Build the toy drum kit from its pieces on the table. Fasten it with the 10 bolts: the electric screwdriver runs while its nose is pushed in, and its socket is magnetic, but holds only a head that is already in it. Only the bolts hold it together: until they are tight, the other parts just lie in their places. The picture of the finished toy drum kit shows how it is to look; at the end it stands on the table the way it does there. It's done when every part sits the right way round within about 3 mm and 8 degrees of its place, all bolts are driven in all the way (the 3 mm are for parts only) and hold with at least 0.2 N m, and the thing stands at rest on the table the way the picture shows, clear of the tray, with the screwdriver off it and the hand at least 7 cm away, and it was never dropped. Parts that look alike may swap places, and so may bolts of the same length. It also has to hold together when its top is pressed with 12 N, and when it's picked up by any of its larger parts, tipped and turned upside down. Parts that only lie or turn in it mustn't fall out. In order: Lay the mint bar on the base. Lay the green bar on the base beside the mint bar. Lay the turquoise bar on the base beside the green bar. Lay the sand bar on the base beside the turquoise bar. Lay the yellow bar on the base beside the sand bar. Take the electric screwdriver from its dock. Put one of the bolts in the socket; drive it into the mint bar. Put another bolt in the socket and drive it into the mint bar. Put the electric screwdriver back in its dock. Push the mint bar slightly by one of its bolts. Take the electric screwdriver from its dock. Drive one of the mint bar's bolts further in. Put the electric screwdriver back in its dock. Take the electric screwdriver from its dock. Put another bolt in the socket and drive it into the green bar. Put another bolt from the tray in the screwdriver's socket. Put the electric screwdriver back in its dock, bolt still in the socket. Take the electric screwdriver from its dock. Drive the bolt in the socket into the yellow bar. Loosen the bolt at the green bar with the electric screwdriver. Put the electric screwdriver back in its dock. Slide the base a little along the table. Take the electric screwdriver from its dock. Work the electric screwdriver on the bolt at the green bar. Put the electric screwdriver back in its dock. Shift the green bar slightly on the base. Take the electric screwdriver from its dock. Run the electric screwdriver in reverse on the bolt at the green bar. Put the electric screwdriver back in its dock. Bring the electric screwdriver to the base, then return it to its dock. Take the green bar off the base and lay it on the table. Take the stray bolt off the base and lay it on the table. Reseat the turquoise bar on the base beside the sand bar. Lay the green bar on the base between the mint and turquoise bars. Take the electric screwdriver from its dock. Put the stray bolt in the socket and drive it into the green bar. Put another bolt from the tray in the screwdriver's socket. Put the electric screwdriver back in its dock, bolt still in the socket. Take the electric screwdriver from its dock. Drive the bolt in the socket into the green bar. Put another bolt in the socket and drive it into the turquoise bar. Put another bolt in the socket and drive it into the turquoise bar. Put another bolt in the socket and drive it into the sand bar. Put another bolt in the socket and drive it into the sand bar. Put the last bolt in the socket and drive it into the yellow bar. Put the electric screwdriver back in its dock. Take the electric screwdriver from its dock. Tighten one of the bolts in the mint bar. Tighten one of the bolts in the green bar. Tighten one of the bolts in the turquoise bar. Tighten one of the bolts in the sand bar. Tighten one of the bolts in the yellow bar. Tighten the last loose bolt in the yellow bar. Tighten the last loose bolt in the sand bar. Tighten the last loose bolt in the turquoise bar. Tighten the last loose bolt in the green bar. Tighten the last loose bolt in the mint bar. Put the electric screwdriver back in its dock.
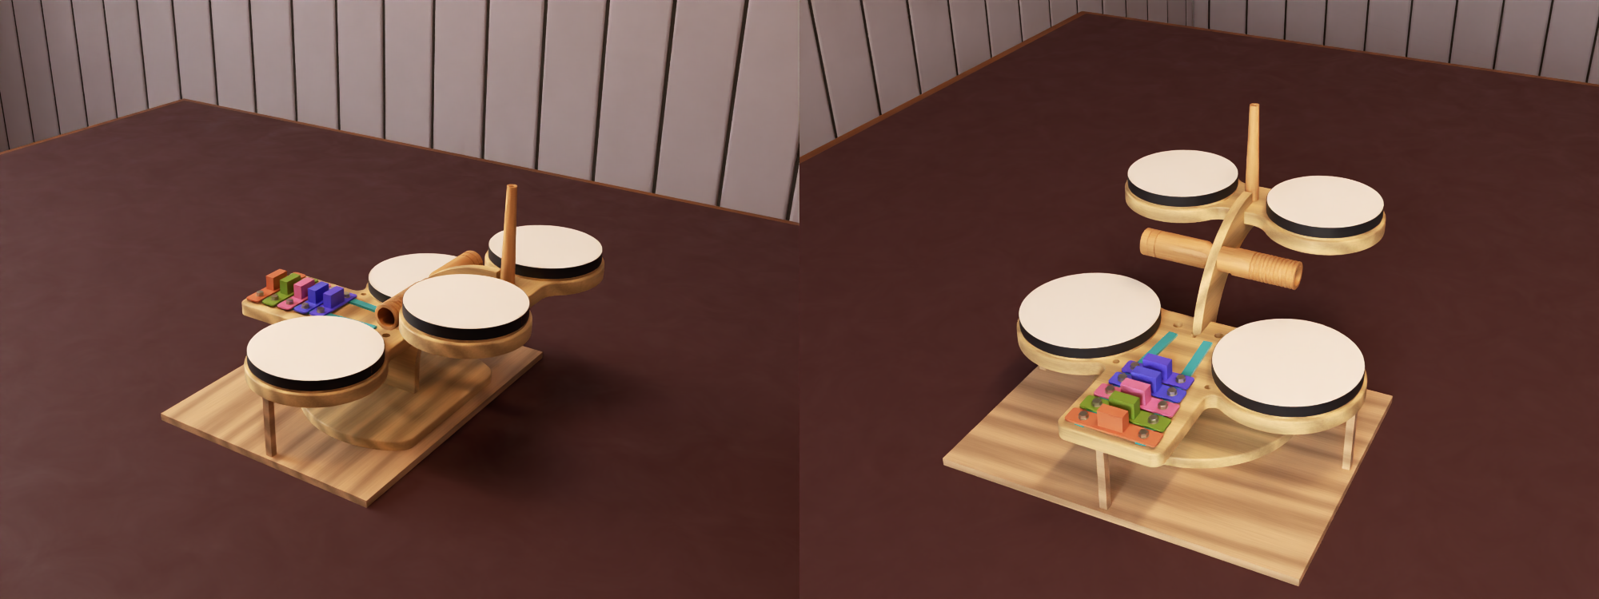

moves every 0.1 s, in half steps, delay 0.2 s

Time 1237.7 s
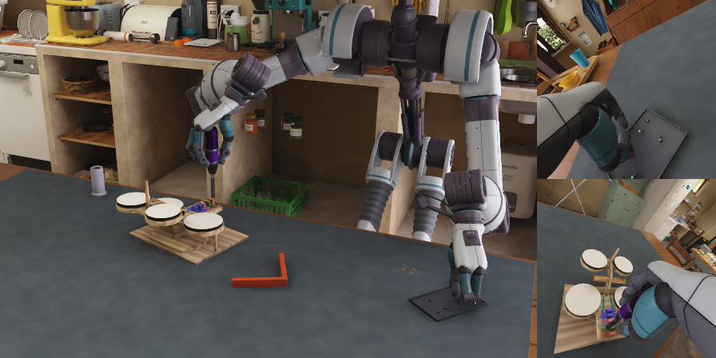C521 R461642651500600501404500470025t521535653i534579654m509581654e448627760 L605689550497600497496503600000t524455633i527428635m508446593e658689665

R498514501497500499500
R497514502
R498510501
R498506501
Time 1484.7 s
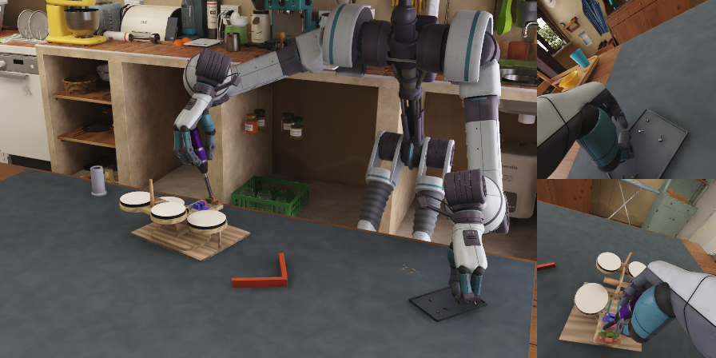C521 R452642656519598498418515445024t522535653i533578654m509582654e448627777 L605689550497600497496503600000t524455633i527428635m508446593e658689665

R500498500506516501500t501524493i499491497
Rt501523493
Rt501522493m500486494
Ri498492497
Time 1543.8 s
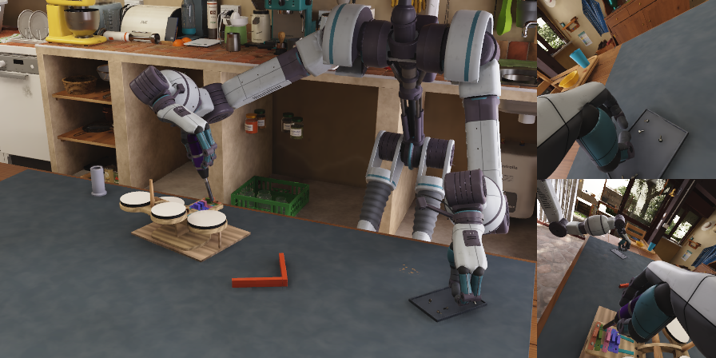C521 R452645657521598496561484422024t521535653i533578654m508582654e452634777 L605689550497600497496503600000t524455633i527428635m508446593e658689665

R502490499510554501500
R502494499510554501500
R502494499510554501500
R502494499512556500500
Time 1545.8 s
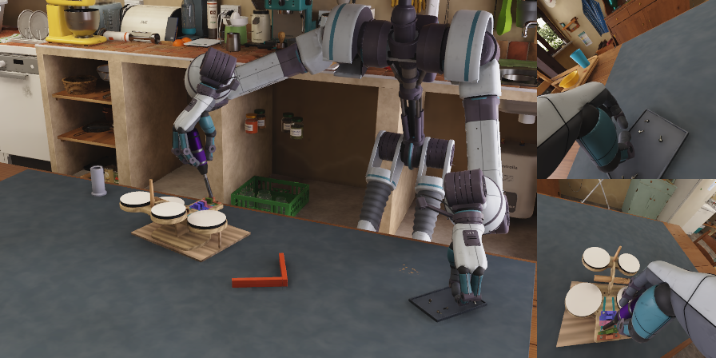C521 R452642655519598502410519461024t521535653i534578654m508582654e447625771 L605688550497600497496503600000t524455633i527428635m508446593e658689665

hold
hold
hold
hold
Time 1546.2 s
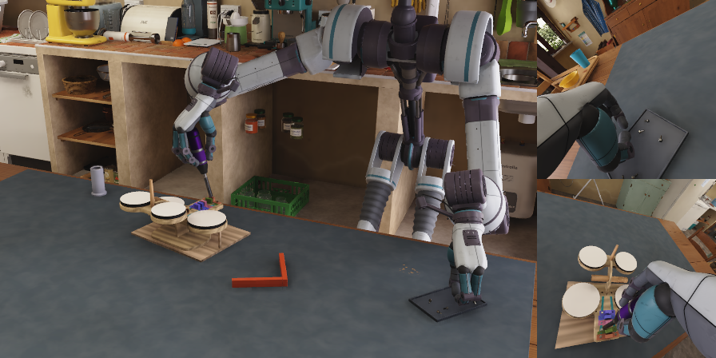C521 R452642655519598503410519462024t521535653i534578654m508582654e447625770 L605689550497600497496503600000t524455633i527428635m508446593e658690665

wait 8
Ri498493498
hold
hold
hold
Rt502521494
hold
hold
hold
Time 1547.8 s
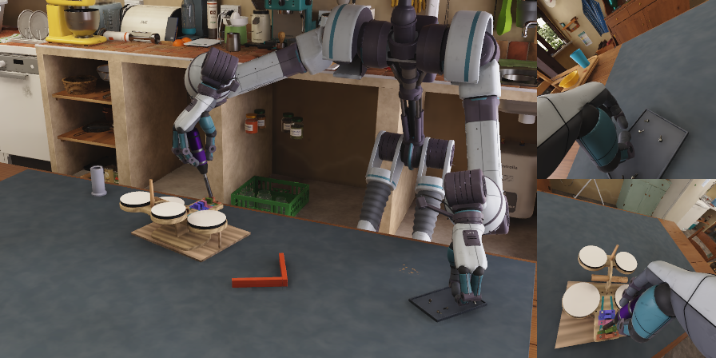C521 R452642655519598503410519462024t521535653i533578654m508582654e447625770 L605689550497600497496503600000t524455633i527428635m508446593e658690665

hold
hold
Rt501521494
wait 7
R500500500m501487495
R503504501
R503508501
R503510501t501520494
R503510501
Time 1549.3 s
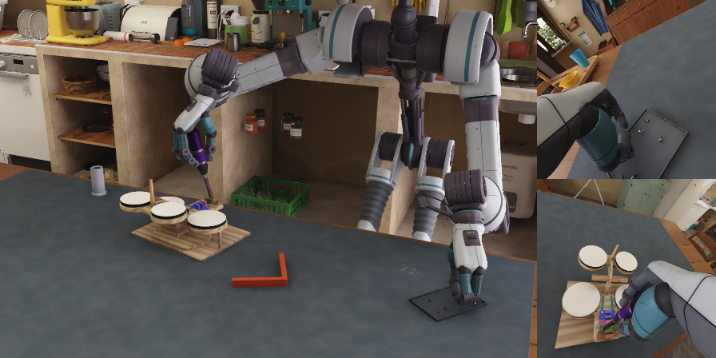C521 R453644655519598503410519462024t521535653i533578654m509582654e447625771 L605689550497600497496503600000t524455633i527428635m508446593e658690665

R503508501
hold
hold
hold
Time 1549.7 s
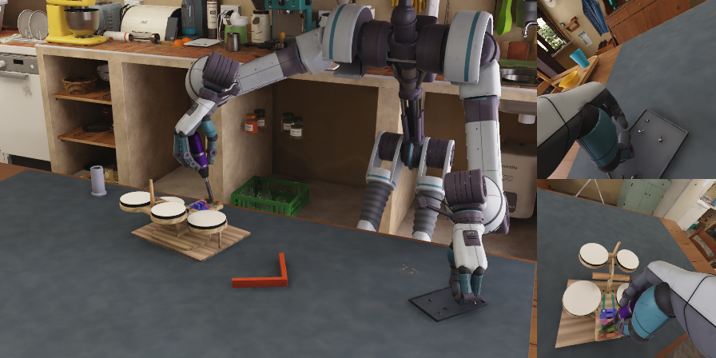C521 R453646655519598503410519462024t521535653i533578654m509582654e447626771 L605689550497600497496503600000t524455633i527428635m508446593e658690665

Rm499487495
hold
hold
hold
hold
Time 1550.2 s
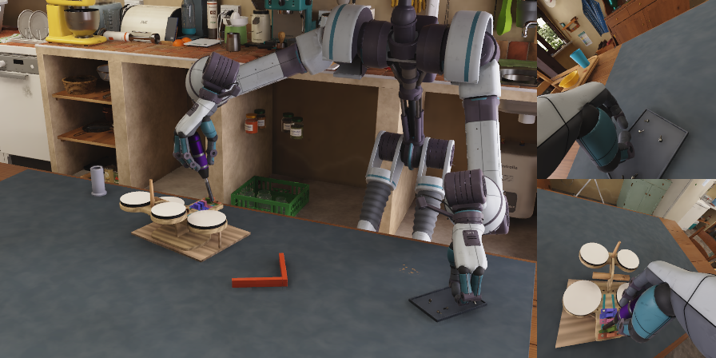C521 R453645655519598503410519462024t521535653i533578654m509582654e447626771 L605689550497600497496503600000t524455633i527428635m508446593e658690665

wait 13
R500500500
hold
R501502502
hold
R501500502
R500500500
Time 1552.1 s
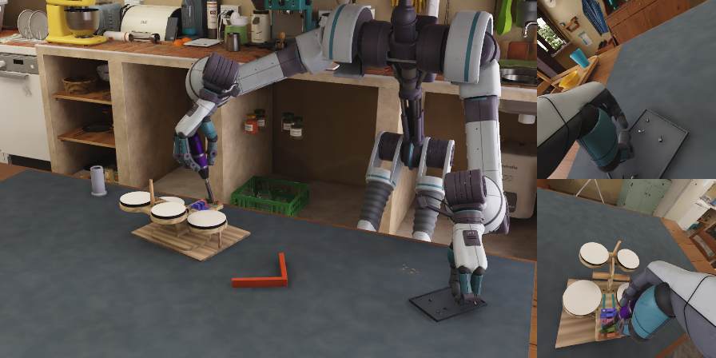C521 R453646656519598503410519462024t521535653i533578654m509582654e447626771 L605689550497600497496503600000t524455633i527428635m508446593e658690665

R500502500
hold
R503500501497492499500
R503500501496480500500
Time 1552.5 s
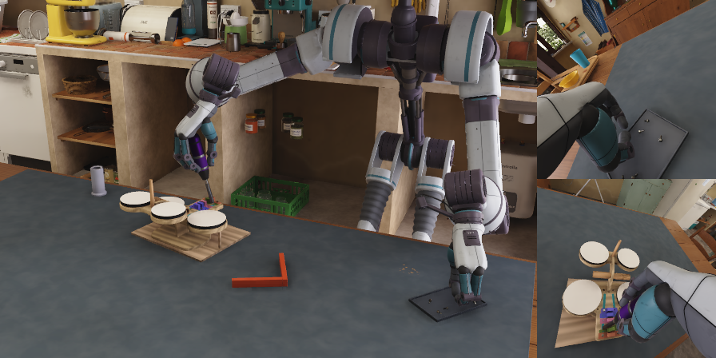C521 R453647656519598503410519462024t521535653i533578654m509582654e447626772 L605689550497600497496503600000t524455633i527428635m508446593e658690665

R502500503493470500500
R502500503491466501500
R502502503491466501500
R501502502492466498500
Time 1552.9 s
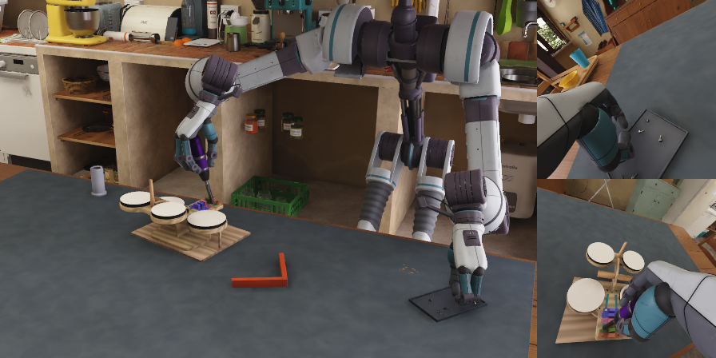C521 R453647656519598503417517447024t521535653i533578654m509582654e447623779 L605689550497600497496503600000t524455633i527428635m508446593e658690665

R499502503492466498500
R499502503492466498500t501521494m500486495
R501502502492466498500
R502502499492466498500
